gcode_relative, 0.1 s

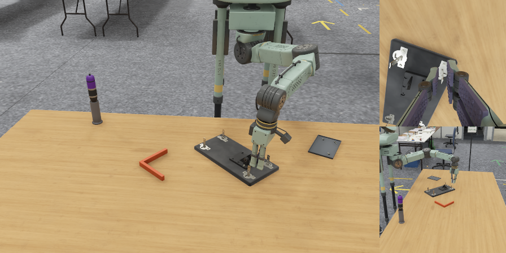R 839 17 88, -5 -7 -100, 90 -43 -1, 14. Base. Camera 1839 -107 788, -86 -9 -50, -10 99 -1

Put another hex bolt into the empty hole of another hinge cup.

G91 G1 X-11.2 Y12.0 Z2.8 A0.3 B0.3 C4.8 S15.0
